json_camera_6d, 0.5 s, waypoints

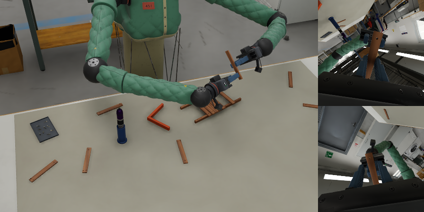R 331 -129 1692, 75 -44 49, -48 16 86, 36. L 345 -188 1710, -75 45 -49, 47 -16 -87, 20. Base. Camera 1357, 1 -74 -68
{"right": {"position": [0.331, -0.129, 1.692], "rotation": [0.466, 0.881, 0.089, -0.475, 0.164, 0.864], "gripper": 0.036}, "left": {"position": [0.345, -0.188, 1.710], "rotation": [0.463, 0.881, 0.093, 0.474, -0.158, -0.866], "gripper": 0.020}, "base": [0.000, 0.000, 0.000]}

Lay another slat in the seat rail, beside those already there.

{"right": {"position": [0.345, -0.139, 1.700], "rotation": [0.465, 0.881, 0.089, -0.476, 0.164, 0.864], "gripper": 0.036}, "left": {"position": [0.345, -0.188, 1.710], "rotation": [0.466, 0.880, 0.094, 0.473, -0.158, -0.867], "gripper": 0.015}, "base": [0.000, 0.000, 0.000]}
